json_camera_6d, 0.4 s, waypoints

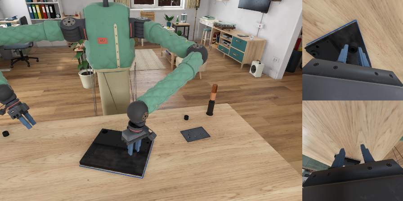R -647 131 1047, 49 82 31, -20 -24 95, 48. L -78 224 873, -12 86 49, -75 24 -62, 28. Base. Camera 758, 1 -86 -51
{"right": {"position": [-0.647, 0.131, 1.047], "rotation": [-0.848, 0.527, -0.046, -0.200, -0.239, 0.950], "gripper": 0.048}, "left": {"position": [-0.078, 0.224, 0.873], "rotation": [0.651, 0.442, -0.617, -0.749, 0.243, -0.616], "gripper": 0.028}, "base": [0.000, 0.000, 0.000]}

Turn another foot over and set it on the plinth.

{"right": {"position": [-0.742, 0.137, 1.071], "rotation": [-0.962, 0.274, 0.013, -0.099, -0.392, 0.915], "gripper": 0.048}, "left": {"position": [-0.071, 0.234, 0.865], "rotation": [0.656, 0.392, -0.645, -0.755, 0.327, -0.569], "gripper": 0.000}, "base": [0.000, 0.000, 0.000]}
